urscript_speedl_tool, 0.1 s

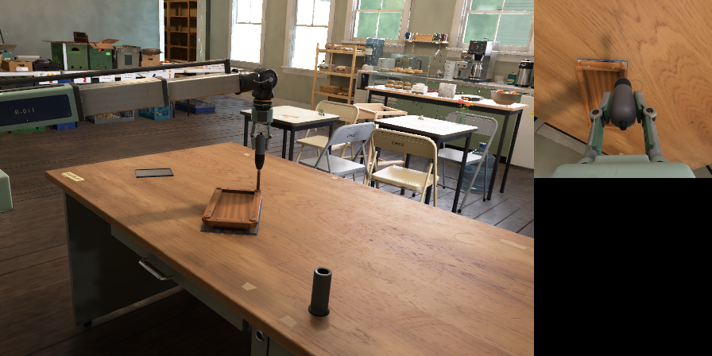R -1 369 1509, 0 100 0, 100 0 5, 34. Base. Camera 578, 2 31 95, 100 -6 0

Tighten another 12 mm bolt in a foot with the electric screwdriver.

speedl(in_tool([0.000, 0.000, 0.000, 0.00, 0.00, 0.00]), a=5)
rq_move(190)
set_base([0.000, 0.000, 0.00])
